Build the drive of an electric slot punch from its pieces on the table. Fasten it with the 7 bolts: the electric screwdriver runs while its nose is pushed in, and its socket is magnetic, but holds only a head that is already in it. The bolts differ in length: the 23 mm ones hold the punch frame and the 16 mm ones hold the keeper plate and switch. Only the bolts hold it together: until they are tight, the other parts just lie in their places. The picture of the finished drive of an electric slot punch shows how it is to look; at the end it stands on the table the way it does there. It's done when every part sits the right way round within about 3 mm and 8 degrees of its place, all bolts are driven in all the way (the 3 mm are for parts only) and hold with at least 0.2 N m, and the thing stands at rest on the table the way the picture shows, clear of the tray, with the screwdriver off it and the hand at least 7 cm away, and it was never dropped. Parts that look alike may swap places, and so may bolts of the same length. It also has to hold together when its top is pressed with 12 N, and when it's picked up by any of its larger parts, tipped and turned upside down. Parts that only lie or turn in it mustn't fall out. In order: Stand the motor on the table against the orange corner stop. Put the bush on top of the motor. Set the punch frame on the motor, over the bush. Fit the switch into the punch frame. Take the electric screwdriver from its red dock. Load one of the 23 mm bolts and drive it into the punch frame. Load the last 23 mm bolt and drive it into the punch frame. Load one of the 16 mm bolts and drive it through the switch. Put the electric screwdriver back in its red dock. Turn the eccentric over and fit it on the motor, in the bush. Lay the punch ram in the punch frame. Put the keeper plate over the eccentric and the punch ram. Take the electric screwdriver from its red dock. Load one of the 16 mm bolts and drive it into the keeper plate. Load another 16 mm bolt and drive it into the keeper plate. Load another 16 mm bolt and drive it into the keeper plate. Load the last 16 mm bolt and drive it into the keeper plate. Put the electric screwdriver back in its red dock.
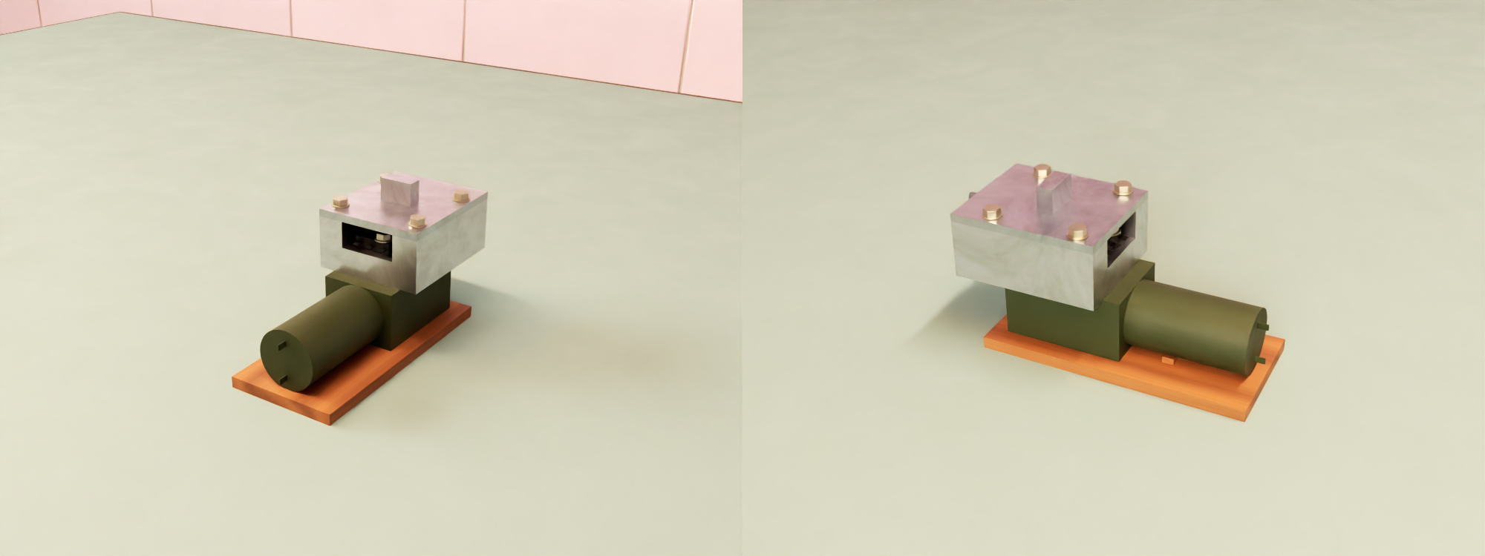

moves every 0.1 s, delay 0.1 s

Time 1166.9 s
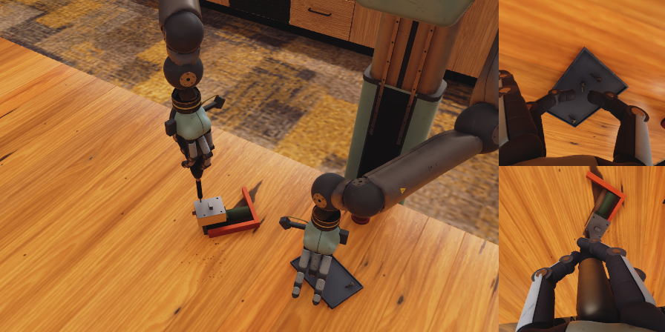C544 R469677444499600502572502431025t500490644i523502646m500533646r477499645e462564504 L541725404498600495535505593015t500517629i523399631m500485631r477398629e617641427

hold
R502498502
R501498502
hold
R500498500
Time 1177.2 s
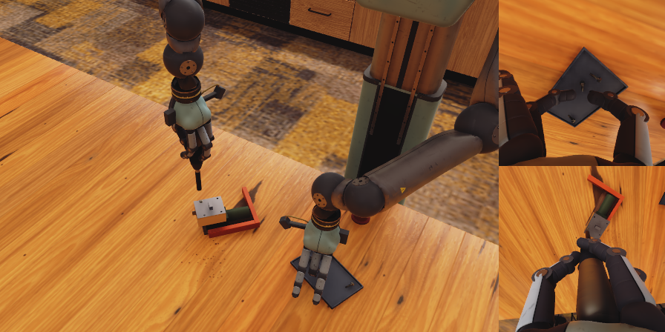C544 R469671445498600503572503431025t500491644i523502646m500534646r477499645e462562506 L541724404498600495535505593015t500517629i523399631m500485631r477398629e617641427

hold
hold
hold
hold
hold
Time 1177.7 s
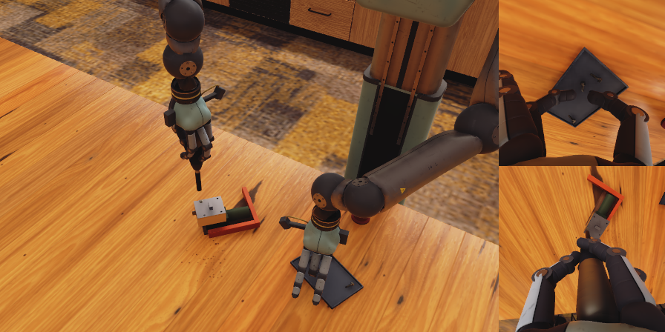C544 R469671445498600503572503431025t500491644i523502646m500534646r477499645e462562506 L541724404498600495535505593015t500517629i523399631m500485631r477398629e617641427

hold
hold
R502498501
hold
hold
hold
Ri500500501
hold
hold
Ri500499499
hold
hold
hold
hold
hold
hold
hold
hold
hold
hold
hold
hold
hold
hold
hold
hold
hold
hold
hold
hold
hold
hold
hold
hold
hold
hold
hold
hold
hold
hold
hold
hold
hold
hold
hold
hold
hold
hold
hold
hold
hold
hold
hold
hold
hold
hold
hold
hold
hold
hold
hold
hold
hold
hold
hold
hold
hold
hold
hold
hold
hold
hold
hold
hold
hold
hold
hold
hold
hold
hold
hold
hold
hold
hold
hold
hold
hold
hold
hold
hold
hold
hold
hold
hold
hold
Ri500500501
hold
hold
Ri500499499
hold
hold
hold
hold
hold
hold
hold
hold
hold
hold
hold
hold
hold
hold
hold
hold
hold
hold
hold
hold
hold
hold
hold
hold
hold
hold
hold
hold
hold
hold
hold
hold
hold
hold
hold
hold
hold
hold
hold
hold
hold
hold
hold
hold
hold
hold
hold
hold
hold
hold
hold
hold
hold
hold
hold
hold
hold
hold
hold
hold
hold
hold
hold
hold
hold
hold
hold
hold
hold
hold
hold
hold
hold
hold
hold
hold
hold
hold
hold
hold
hold
hold
hold
hold
hold
hold
hold
hold
hold
hold
hold
hold
hold
hold
hold
hold
hold
Rr500500499
hold
hold
Rr500501501
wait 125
Lt500499500m500501499
Rt500518491 L502500500500499500500
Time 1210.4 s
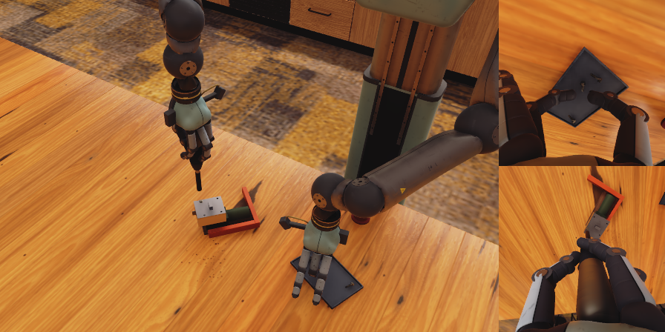C544 R469671445498600503572503431025t500491644i523502646m500534646r477499645e462562506 L541725404498600495535505593015t500517629i523399631m500485631r477398629e617641427

L502502500500497500500i500498498
L502504500500495500500m500501500
L501505501500495500500t500498499i500499499m500505498r500502502
L501505501t500495497i500502502m500509496r500504503
L502504501t500493496i500505504m500511494r500506505
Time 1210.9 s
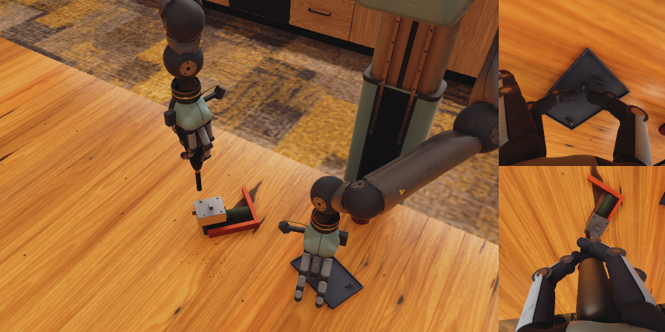C544 R469671445498600503572503431025t500491644i523502646m500534646r477499645e462562506 L541727404499600495529505596009t500515628i523400632m500489629r477399630e617642428

L502502500t500500501i500496497m500498502r500498499
Li500496496r500497498
Lr500496497
hold
hold
